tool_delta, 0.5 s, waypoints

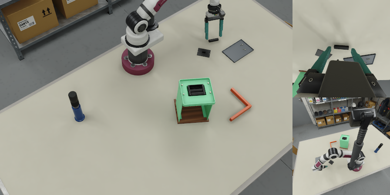R 374 1341 1267, 10 93 -36, 97 -1 25, 68. Camera 2135, 0 84 54, 100 0 0

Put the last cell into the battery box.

R502499514500500500500
